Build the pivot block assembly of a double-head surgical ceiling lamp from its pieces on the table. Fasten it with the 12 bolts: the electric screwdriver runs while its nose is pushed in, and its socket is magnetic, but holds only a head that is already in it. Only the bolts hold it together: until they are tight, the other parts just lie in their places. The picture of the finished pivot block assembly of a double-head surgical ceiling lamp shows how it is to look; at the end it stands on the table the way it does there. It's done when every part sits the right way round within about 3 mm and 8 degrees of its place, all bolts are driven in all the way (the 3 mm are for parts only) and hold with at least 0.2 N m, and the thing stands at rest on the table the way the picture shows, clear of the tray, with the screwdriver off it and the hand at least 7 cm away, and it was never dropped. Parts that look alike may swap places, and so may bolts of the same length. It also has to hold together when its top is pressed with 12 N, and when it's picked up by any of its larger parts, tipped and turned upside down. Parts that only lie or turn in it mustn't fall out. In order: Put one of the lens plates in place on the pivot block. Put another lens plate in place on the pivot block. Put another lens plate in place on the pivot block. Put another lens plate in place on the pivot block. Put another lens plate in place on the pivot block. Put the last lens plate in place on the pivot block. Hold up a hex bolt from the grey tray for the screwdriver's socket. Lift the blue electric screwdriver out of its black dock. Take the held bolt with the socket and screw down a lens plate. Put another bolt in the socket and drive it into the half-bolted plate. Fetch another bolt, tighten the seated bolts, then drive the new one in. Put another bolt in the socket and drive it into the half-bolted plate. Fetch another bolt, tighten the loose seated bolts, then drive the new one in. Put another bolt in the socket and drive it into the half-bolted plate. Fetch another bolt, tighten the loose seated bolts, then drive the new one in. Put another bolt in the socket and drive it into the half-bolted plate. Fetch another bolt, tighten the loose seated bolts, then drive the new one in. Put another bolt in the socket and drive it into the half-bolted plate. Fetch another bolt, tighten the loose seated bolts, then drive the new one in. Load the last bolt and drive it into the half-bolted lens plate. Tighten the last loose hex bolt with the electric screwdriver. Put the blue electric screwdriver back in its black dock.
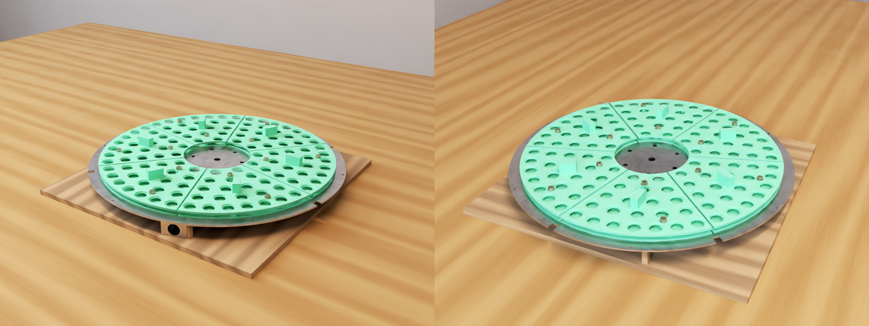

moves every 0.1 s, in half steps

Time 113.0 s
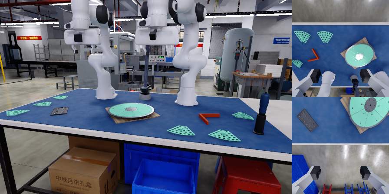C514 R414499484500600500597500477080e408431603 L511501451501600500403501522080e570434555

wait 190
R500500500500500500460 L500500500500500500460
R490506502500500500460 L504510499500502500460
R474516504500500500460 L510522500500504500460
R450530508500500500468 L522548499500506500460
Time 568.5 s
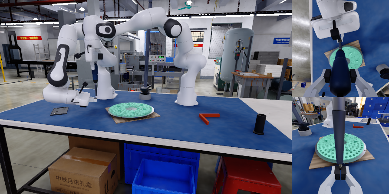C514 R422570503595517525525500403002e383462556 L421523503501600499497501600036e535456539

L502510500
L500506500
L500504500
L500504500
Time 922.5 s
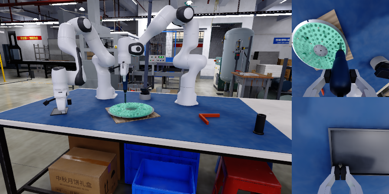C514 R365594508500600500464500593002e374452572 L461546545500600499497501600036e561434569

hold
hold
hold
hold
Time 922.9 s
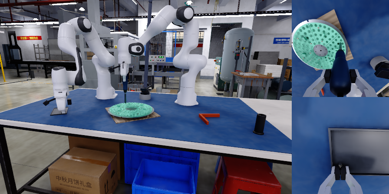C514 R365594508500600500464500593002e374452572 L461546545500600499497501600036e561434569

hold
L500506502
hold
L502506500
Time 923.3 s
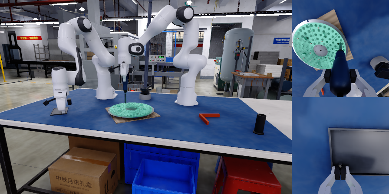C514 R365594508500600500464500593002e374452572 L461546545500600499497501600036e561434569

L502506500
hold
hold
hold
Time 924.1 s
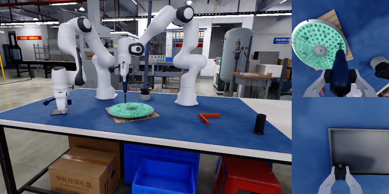C514 R365594508500600500464500593002e374452572 L461546545500600499497501600036e561434568

hold
hold
hold
hold
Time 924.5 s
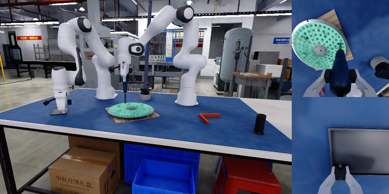C514 R365594508500600500464500593002e374452572 L461546545500600499497501600036e561434568

hold
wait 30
R500496500
R500486500
R500474498
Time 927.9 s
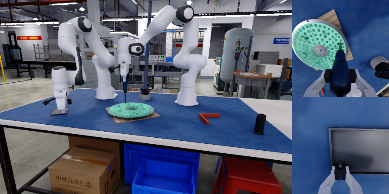C514 R365593508500600500464500593002e374451573 L461546545500600499497501600036e561434568

R500470498
R498476500502506500500
R500488502502522500500
R500496500500542500500
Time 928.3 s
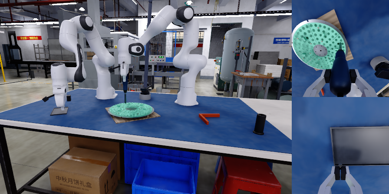C514 R365588508500600501471499596002e376448576 L461546545500600499497501600036e561434568

R500500500500564500500
R500500500500580500500e526496490
R500500500500584500500
R500498500500584502500
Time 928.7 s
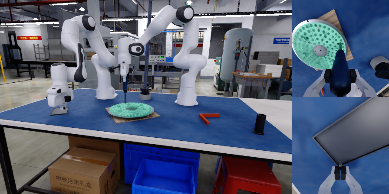C514 R365588508501600500527500596002e381447574 L461546545500600499497501600036e561434568

R500500500500586502500
R502500500502586501500
R502500501502586500500
R500500500500584500500
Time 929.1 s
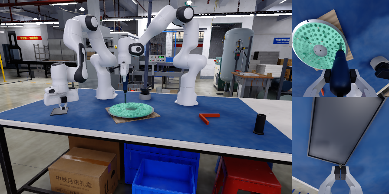C514 R365588508501600500581499559002e385446573 L461546545500600499497501600036e561434568

R500500500500584502500
R500500500500586502500
R500500500500586500500
R500500500502578500500
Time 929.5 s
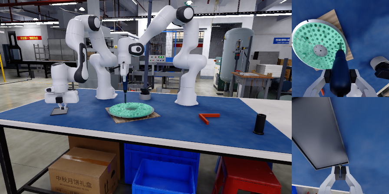C514 R365588508501600499600499506002e390446571 L461546545500600499497501600036e561434568

R500500500502558500500
R502498500502538501500
R508494500506522499500
R518486500512512497500
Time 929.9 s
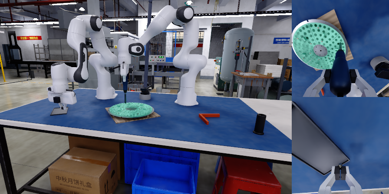C514 R365588508501600501594499466002e393446570 L461546545500600499497501600036e561434568

R529478499521514493500
R539474499526518490500
R543476498528520487500
R545480497529520485500
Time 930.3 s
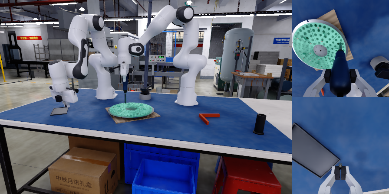C514 R373583508509598517588500453002e396445571 L461546545500600499497501600036e561434568

R542484496529522483500
R542488496528522481500
R543490498526522481500
R542490496526522479500
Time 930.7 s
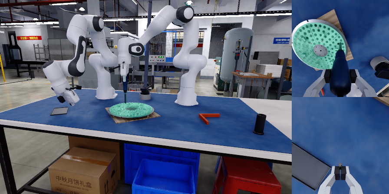C514 R382580507526591533579500439002e396447568 L461546545500600499497501600036e561434569

R542490496525522477500
R540490496523522478500
R540490494523522476500
R542490494522524474500
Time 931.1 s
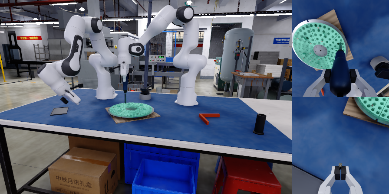C514 R391577506545579542568500426002e394451564 L461546545500600499497501600036e561434569

R542490494521524474500
R542490494518524473500 L502502500
R544490493518524473500 L502496500
R544490493518524471500 L502486500
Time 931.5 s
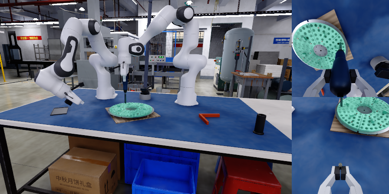C514 R400575505566562542553500415002e390455560 L461546545499600499497501600036e561433569

R542488494516522471500 L500472500
R539488492515524470500 L495458495
R541488492513524470500 L481454480
R540490494511522470500 L466452463
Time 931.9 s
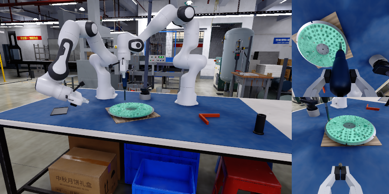C514 R409573503584542535538501408002e387459558 L460539543500600499498501600036e563433572

R540490494509522471500 L452448448
R539492499510518473500 L444446439
R538492503507510478500 L441448436
R534494506504504483500 L441452436
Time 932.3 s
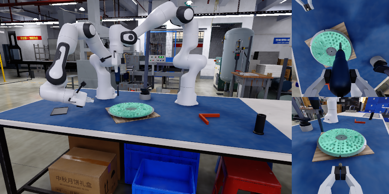C514 R418571503594523527527500404002e384462556 L448528531500600499497501600036e558436561

R524496506503502489500 L439456435
R515498504502500493500 L436464433e462538429
L434474434
L438482433
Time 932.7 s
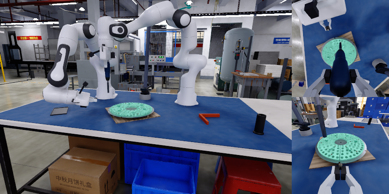C514 R422570503595517526527500404002e384463556 L435520517500600499497501600036e549443547

R498500500500502500500 L447486443
L456492453
R500500500 L465498465
L471504474
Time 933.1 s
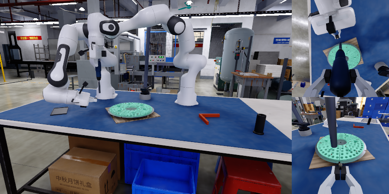C514 R422570503595517526526500403002e384462556 L425518507500600500497500600036e540453539

L481504480
L487502489
hold
L498498500
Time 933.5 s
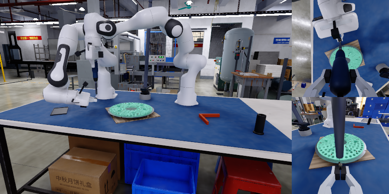C514 R422570503595517526526500403002e384462556 L421519504500600499497501600036e537456538

hold
hold
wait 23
L502500500
L502504500
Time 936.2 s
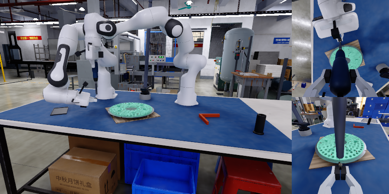C514 R422570503595517526526500403002e384462556 L422520503500600499497501600036e537456538

L502508500
L502510500
L500510500
L500510500
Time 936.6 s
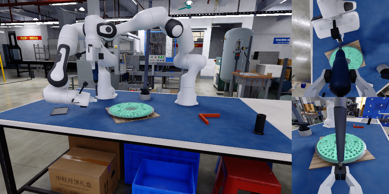C514 R422570503595517526526500403002e384462556 L422522503500600499497501600036e537456537

L500510502
L500508500
L500506500
L500506500
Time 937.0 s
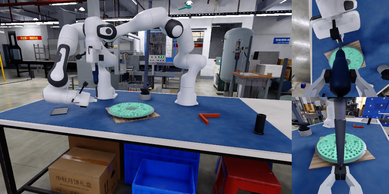C514 R422570503595517526526500403002e384462556 L422524504500600499497501600036e537456537

L500506500
L500506500
L500504500
L500506500
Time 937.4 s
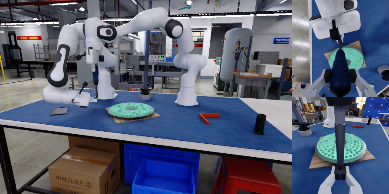C514 R422570503595517526526500403002e384462556 L422525503500600499497501600036e537456537

R500498500 L500508500
L500510500
L500510500
L500510500
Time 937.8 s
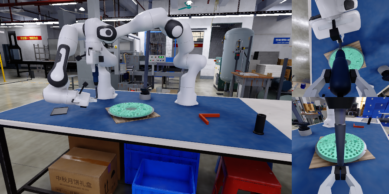C514 R422571503595517526526500403001e384463556 L422526503500600499497501600036e537457537

L500510500
L500510502
L500510502
hold
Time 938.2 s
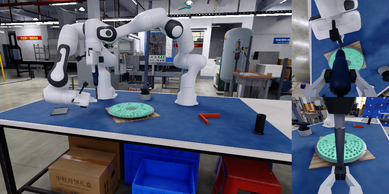C514 R422570503595517526526500403001e384462556 L422526504500600499497501600036e537457537

L502508500
hold
L502506500500498500500
L500504498500492500500
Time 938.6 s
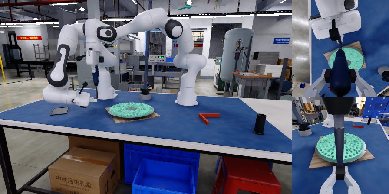C514 R422570503595517525526500403000e384462556 L422526504500600499496501600036e537457537

L500502498500488500500
L498502500500482502500
L500502500500482502500
R500500500 L500498500500508500500
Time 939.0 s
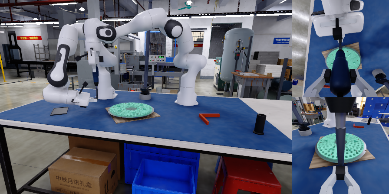C514 R422570503595517526526500403000e384462556 L422526503501600499486501599036e536457537

hold
hold
hold
L500500500
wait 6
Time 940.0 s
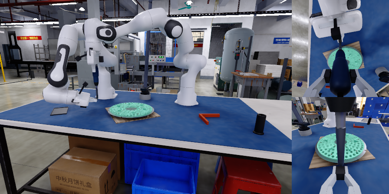C514 R422570503595517526526500403000e384463556 L422526503501600499492501600036e536457537

L500502500500492500500
L500504500499484502500
L498504500499486502500
hold
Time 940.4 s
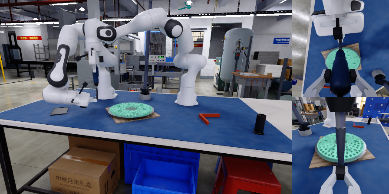C514 R422571503595517526526500403000e384463555 L422526503501600499483501599036e536456538

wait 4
L500502500
hold
L500496500500504502500
L498488500500508502500
L498482500500510502500
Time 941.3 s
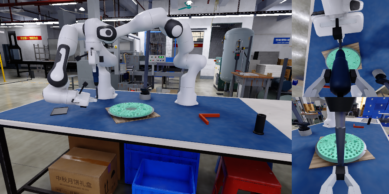C514 R422570503595517526526500403000e384463556 L422526503500600499485501599036e536456538

L498478500500510502500
L500478498499508502500
L500480498498508500500
L500484500500510500500
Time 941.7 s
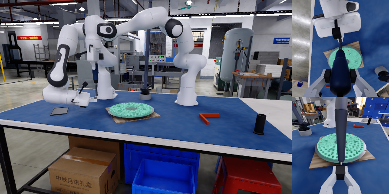C514 R422570503595517526526500403000e384463556 L422522503500600498493502600036e537456538

L500490502500508500500
L500494500500504500500
hold
hold
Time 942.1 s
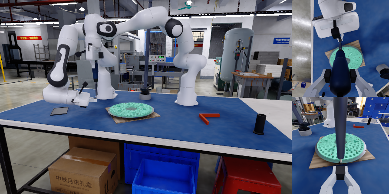C514 R422570503595517526526500403000e384463556 L422520503500600499497501600036e537456538

hold
hold
hold
hold
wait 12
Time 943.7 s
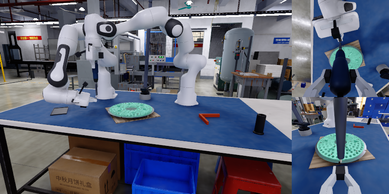C514 R422570503595517526526500403000e384463556 L422521503500600499497501600036e537456538

hold
hold
hold
hold
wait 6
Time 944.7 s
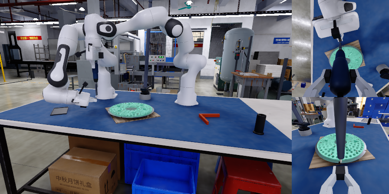C514 R422570503595517526526500403000e384463556 L422521503500600499497501600036e537456538

R496500499500500502514 L504498501
R486502495499500504509 L516498508
R471502493496500509500 L534498521
R450506489494500516500 L558502535500502500500
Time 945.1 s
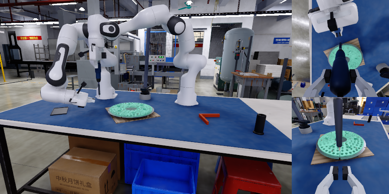C514 R417571503594522525526500403008e384462556 L427521507499600499497501600036e541452540

R434508489494500524500 L575510548
R428508501491500531500 L583522552
R433506512490498533500 L585532551
R434504516490496535500 L586534551
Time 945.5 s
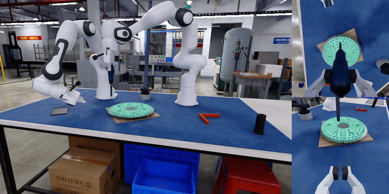C514 R402572503587544524527500404008e384457560 L445526517499600498497502600036e554440551

R434506518490496535500 L586532551
R434504516488498536500 L584528550
R434504516488498536500 L579528545
R434502516488496536500 L567526539
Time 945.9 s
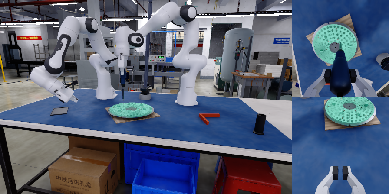C514 R390573507574564521528500404008e387450567 L461532526499600499498501600036e563433568

R434504518490496535500 L551524533
R434504518490498535500 L535526524
R434506518488498536500 L523530517
R434506516488496536500 L514526509
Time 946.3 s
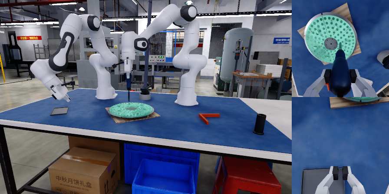C514 R375574511555582517529500404008e389445573 L469539531500600499497501600036e566432576

R436504516488496536500 L507516504
R434504516488498536500
R434506518488498536500
R436510518488498536500
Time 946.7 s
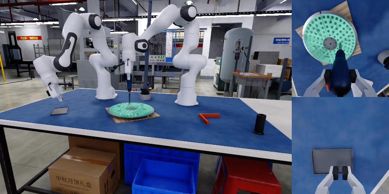C514 R361575514532594510531499405008e391442578 L470541532500600499498501600036e566432575

R442514514488498536500
R453520511490498533500
R467526510491496529500
R479528507491498523500
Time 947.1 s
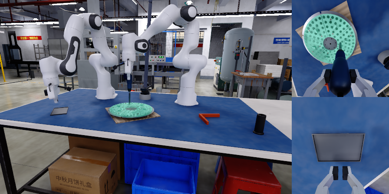C514 R351578517509600503533500406008e392442578 L470541532500600499498501600036e566432575

R486524503494498518500
R492516502495498512500
R497510503498500507500
R498504500499500504500
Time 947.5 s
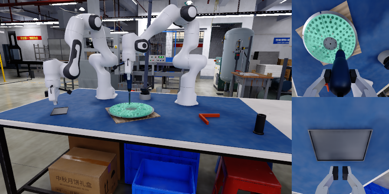C514 R348582517500600499534499406008e392443575 L470541532500600499498501600036e566432575

R500502500
hold
hold
hold
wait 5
